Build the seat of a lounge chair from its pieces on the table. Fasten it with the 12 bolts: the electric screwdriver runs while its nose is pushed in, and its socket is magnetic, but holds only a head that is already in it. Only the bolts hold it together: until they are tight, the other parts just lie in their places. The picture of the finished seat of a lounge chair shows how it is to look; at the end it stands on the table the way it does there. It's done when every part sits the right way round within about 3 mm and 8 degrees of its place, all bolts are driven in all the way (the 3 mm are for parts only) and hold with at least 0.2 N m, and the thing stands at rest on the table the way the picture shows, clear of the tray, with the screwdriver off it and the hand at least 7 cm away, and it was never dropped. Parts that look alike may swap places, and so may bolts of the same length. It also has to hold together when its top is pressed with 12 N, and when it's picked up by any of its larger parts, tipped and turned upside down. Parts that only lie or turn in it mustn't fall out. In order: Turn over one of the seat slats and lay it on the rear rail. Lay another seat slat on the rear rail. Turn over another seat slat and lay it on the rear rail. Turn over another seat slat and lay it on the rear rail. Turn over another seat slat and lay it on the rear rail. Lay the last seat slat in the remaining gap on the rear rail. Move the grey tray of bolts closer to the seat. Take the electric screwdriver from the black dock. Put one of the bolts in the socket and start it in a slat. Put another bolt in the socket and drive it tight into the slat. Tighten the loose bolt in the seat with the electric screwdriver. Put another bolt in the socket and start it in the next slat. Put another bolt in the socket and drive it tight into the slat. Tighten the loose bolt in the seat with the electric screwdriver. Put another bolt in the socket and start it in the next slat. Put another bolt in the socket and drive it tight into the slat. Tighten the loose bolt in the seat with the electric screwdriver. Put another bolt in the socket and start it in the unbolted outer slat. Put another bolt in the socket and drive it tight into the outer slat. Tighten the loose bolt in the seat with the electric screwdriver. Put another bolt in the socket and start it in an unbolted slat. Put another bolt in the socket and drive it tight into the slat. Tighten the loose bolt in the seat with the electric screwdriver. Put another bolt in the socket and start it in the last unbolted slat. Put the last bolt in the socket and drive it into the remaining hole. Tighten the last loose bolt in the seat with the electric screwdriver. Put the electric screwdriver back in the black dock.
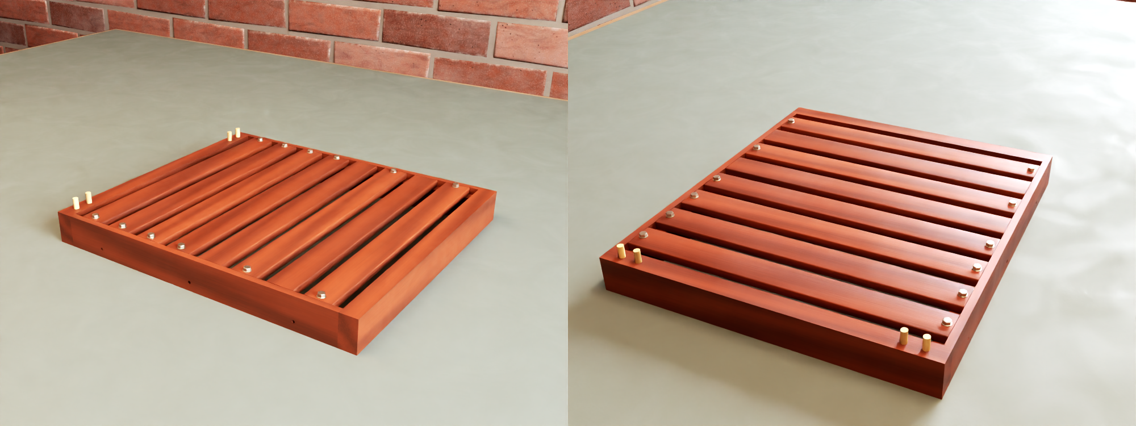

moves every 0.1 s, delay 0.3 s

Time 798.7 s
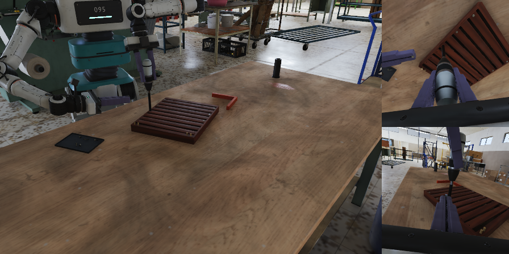C528 R440616525586511549549500413001e316590526 L461598530518594471586500551037e508530597

L500499500
L500498500
R500500500
hold
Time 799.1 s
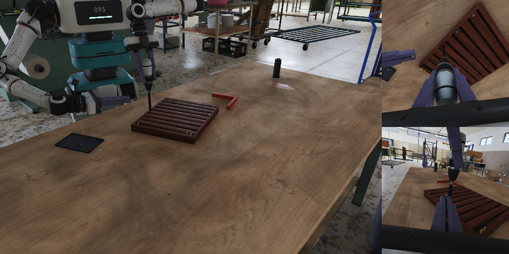C528 R440616525586510549549501413001e316590526 L461598530518594471586500551037e508530597

hold
hold
hold
hold
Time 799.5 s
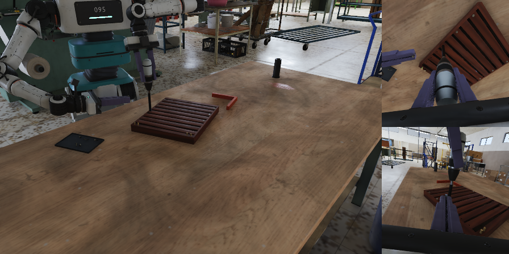C528 R440616525586510549549501413001e316590526 L461598530517594471586500550037e508530597

hold
hold
hold
hold
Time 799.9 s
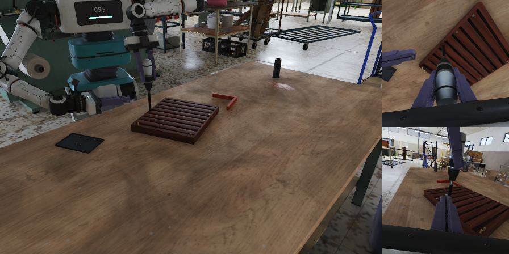C528 R440616525586510549549501413001e316590526 L461598530517594471586500551037e508530597

hold
L500499501
L500500500
L500502500
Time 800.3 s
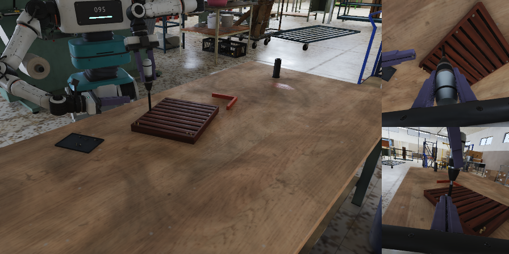C528 R440616525586510549549501413001e316590526 L461598530517594471586500551037e508530597

L500504500
L500506500
L500506500
L500506500
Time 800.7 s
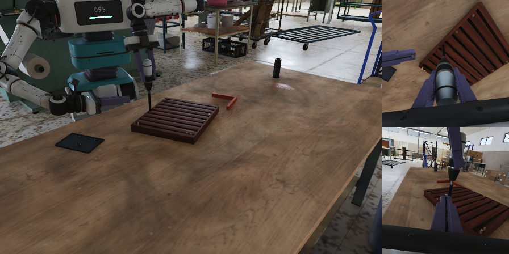C528 R440616525586511549549500413001e316590526 L461598530517594471586500551037e508530597

hold
hold
L500505500
hold
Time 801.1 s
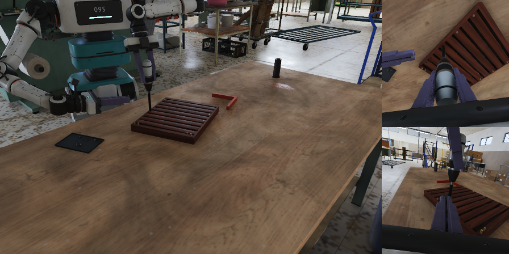C528 R440616525586510549549500413001e316590526 L461598530518594471586499551037e507531597

hold
hold
L500505500
hold
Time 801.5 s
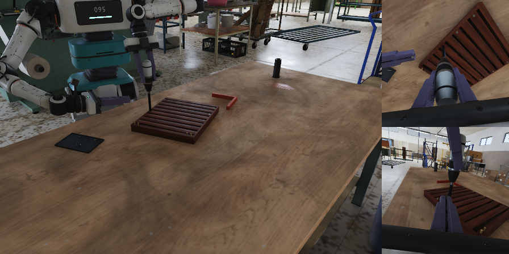C528 R440616525586510549549500413001e316590526 L461599530518594471586499551037e507531597

hold
hold
L500505500
hold
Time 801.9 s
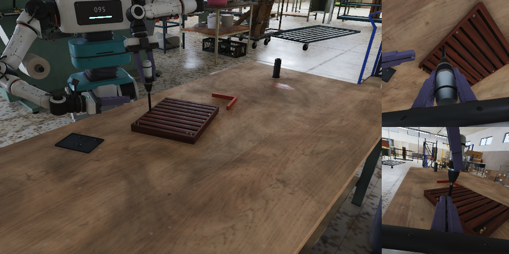C528 R440616526586510549549500413001e316590526 L461599530518594471586499551037e507531597

hold
L500505500
hold
hold
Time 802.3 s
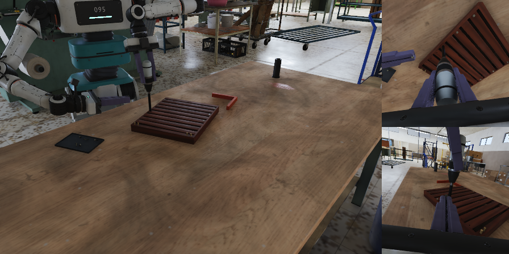C528 R440616525586510549549500413001e316590526 L461599530518594471586499551037e507531597

hold
hold
hold
hold
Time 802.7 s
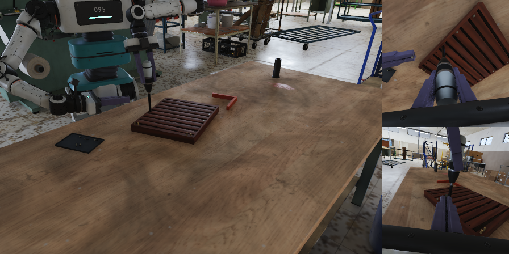C528 R440616525586510549549500413001e316590526 L461599530518594471586499551037e507531597

hold
hold
hold
hold
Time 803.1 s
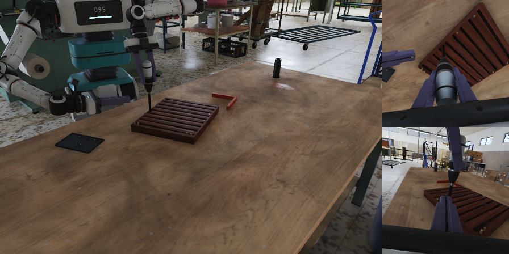C528 R440616525586510549549500413001e316590526 L461599530518594471586499551037e507531596

hold
hold
hold
hold
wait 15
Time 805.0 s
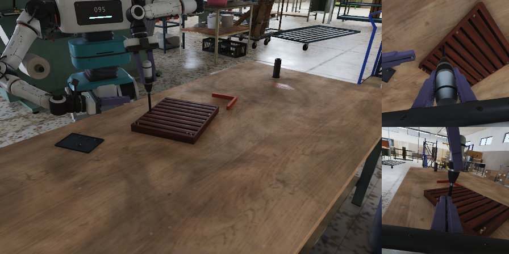C528 R440616525586510549549500413001e316590526 L461599530518594471586499551037e507531597

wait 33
L500504500
L500503500
L499501500500500499500
L497500499501500498500
L493500498502500495500
L489500497503501491500
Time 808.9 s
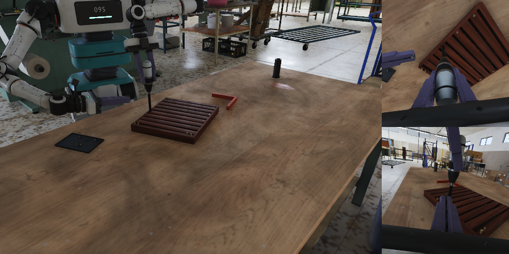C528 R440616525586510549549500413001e316590526 L461599530518594471586499551037e507531597

L485502496504501488500
L483502495505500486500
L482503495505500485500
L482504495505500486500
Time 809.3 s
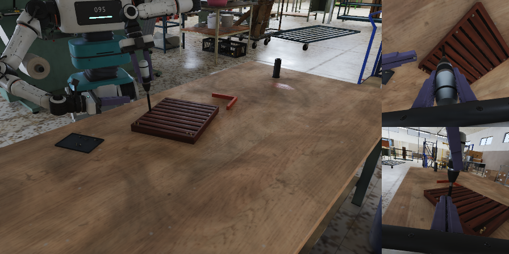C528 R440616525586511549549501413001e316590526 L458598529526593474586491550037e502529590

L485502496504500488500e462495478
L488499497503500491500e470491485
L492493498e482488493
L494486499
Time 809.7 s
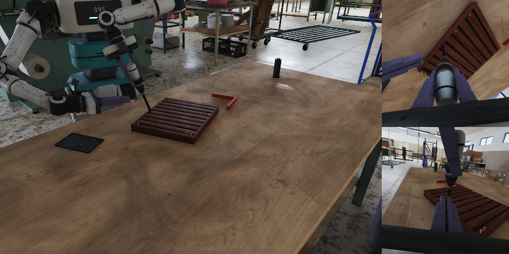C528 R440616525586510549549501413001e316590526 L450600527546587481581468549037e484527575

L495480499498501504500
L496473498497501508500
L496467498496500512500
L495464498495500516500
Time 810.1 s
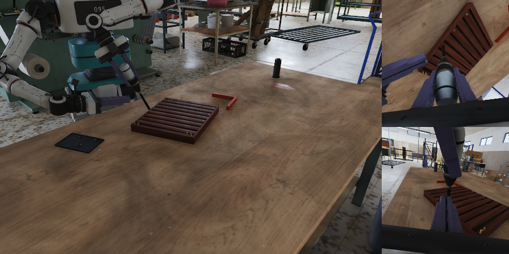C528 R440616525586510549549501413001e316590526 L446598526553583483578460548037e475523571

L495466498494500517500
L495471499495500516500
L496479499496500512500
L497486499497500509500
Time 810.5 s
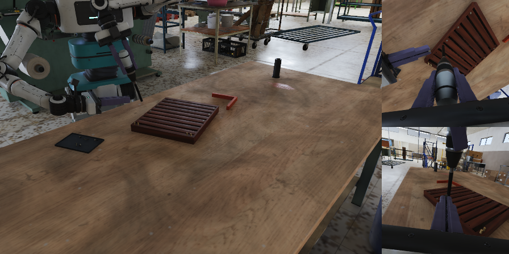C528 R440616525586510549549501413001e316590526 L444584525537590477584478549037e484517578

hold
L499499500500500502500
hold
hold
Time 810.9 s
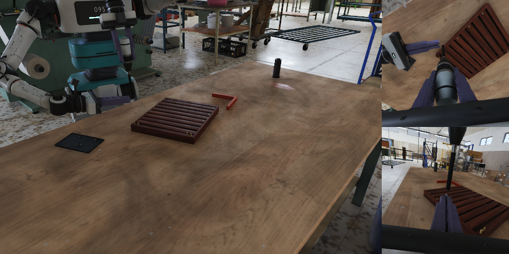C528 R440616525586510549549501413001e316590526 L443575524519594471587498550037e493517585

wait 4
L500499501
Le500496502
hold
hold
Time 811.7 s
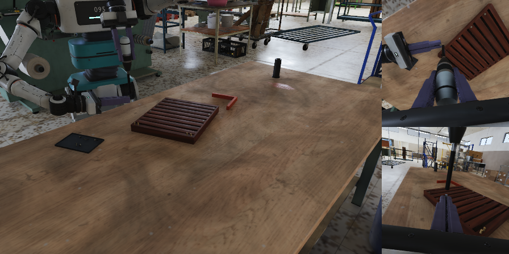C528 R440616525586510549549501413001e316590526 L442575524517594471587500550037e494517585

hold
hold
hold
hold
hold
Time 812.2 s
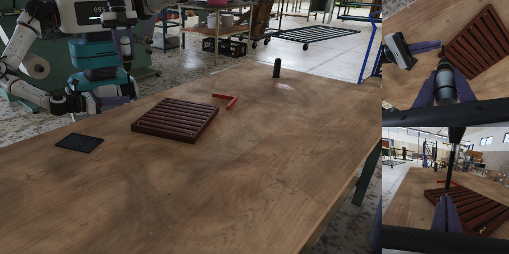C528 R440616525586510549549501413001e316590526 L443575524517594471587500550037e494516585

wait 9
L499500500
L498501499
L496502498
L496502498
L497503498
L498504499
L499505500
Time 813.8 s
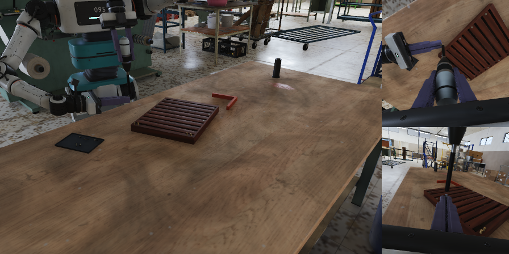C528 R440616525586511549549501413001e316590526 L442576524517594471587500550037e493517585

L499505500
L500506500
R500497500500499499500 L500507501
L500507501
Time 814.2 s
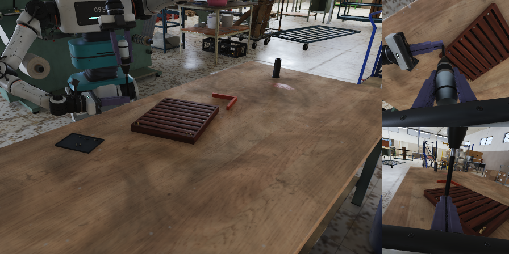C528 R440616525586511549549501413001e316590526 L441578523517594471587500550037e492518584

hold
hold
L500501500
L500499501
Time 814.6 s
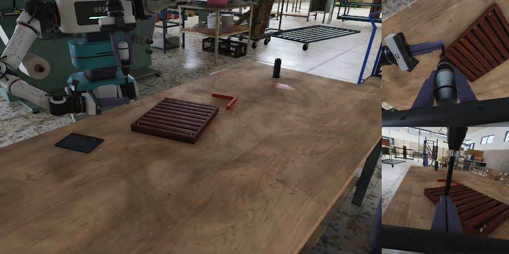C528 R439617525586512549550501413001e316590525 L441579523517594471587500550037e493519584

L500498501
L500499501
L500500500500500500500
hold
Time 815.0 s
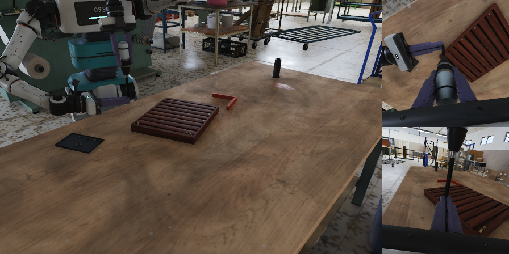C528 R440617525586511550550500413002e316590525 L441579523517594471587500550037e492518584

hold
hold
hold
hold
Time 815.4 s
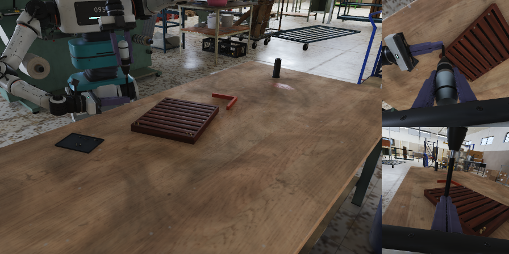C528 R440616525586511550550500413000e317590525 L441578523517594471586500550037e492518584

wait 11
R500499500500500499522
hold
hold
hold
hold
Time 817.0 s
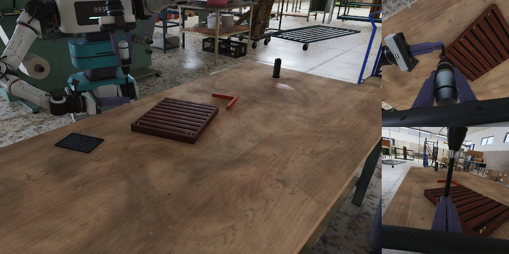C528 R440616525586511550550500413000e317590525 L441578523517594471587500550037e492518584

L499498500
hold
R498501500 L499497500
R496500498 L500495500
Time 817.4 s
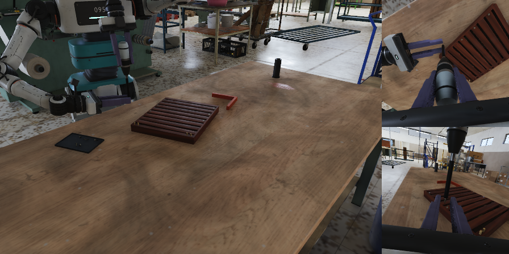C528 R440616525586510550550500413022e317590525 L441579523517594471587500550037e492518584

R492500495502501503500 L501494500
R490500493504501506486 L502493498
R489501491508502510500 L504494494
R488502489512504515500 L507498489
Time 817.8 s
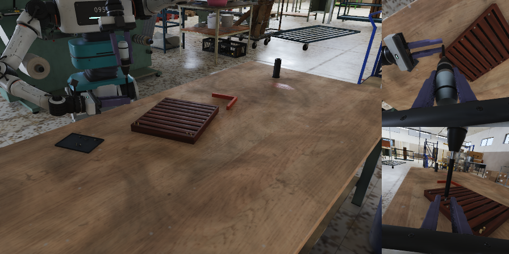C528 R439616525586510550550500413022e316590526 L441578523517594471587500550037e492518583

R489504487516506521500 L511504484
R491505487520507526500 L514509479
R493505487522509528500 L515513477
R493505487522512529500 L515517477
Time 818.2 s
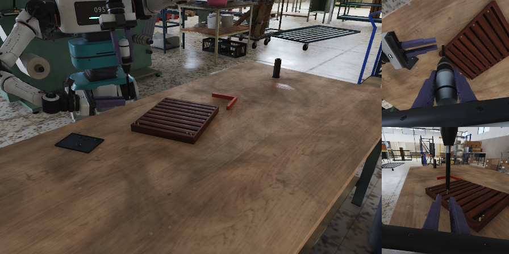C528 R434617521586518548545518413008e312585523 L442577520517594471587500550037e492518584

R493505488521514529500 L512519480
R493506487520516528500 L510518485499500499500
R493505487520517528500 L506515491
R492505487519519528500 L503512495
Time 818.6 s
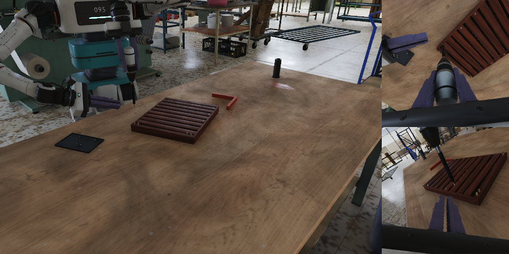C528 R430619515581538545518558420007e310574516 L449583511517594471587500550037e492522582

R492505487518521527500 L500508498
R492505487517523526500e509473489 L500505500
R493504487516524525500
R493504486515525525500 L500500501
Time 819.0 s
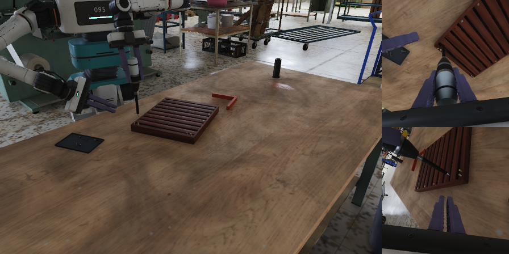C528 R428621510573555540476576439007e312563511 L452589506518594471586499550037e492526580

R492504486513527525500
R491504486512528524500
R491504487510529522500
R491504487509531522500
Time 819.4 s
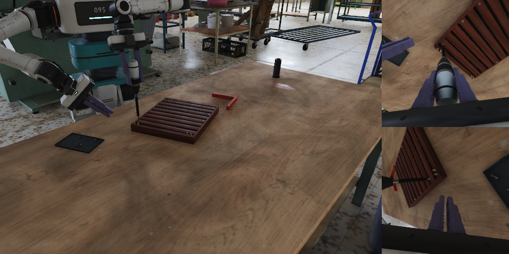C528 R424623504558575532428566479007e317552506 L452592506518594470587499550037e492527580

R491503487508532521500
R491503486506532520500
R491503486504533520500
R491503486502534519500
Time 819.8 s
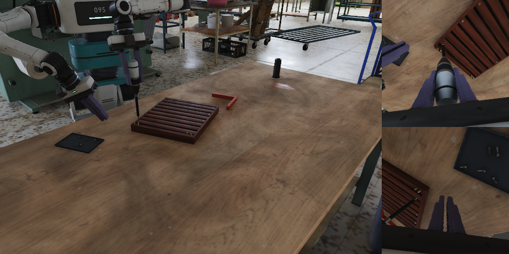C528 R420625498542588523410537525007e324543504 L452592506518594470587499550037e492527580

R491502486501534517500e524482499
R491502486499534516500
R492504488498532514500
R493507490497528512500
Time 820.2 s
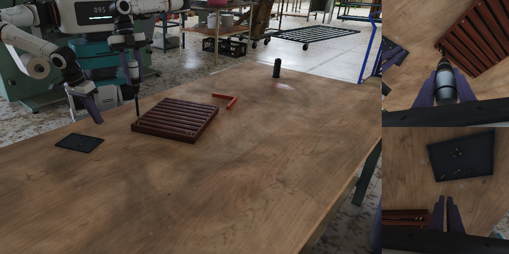C528 R416626492523597512427509568007e333536503 L452592506518594470587499550037e492527580

R494509492497522509500
R496509494498516506500
R498509497499509504500
R499507499
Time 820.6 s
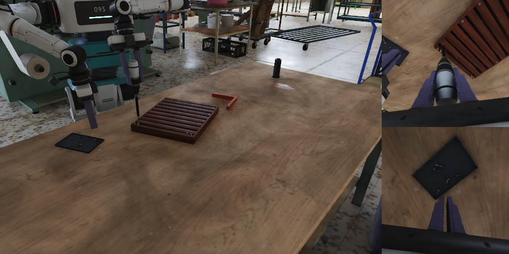C528 R413628486506600502466500594007e343531503 L452592506518594470586499550037e492527580

R500504500
hold
R500500500
hold
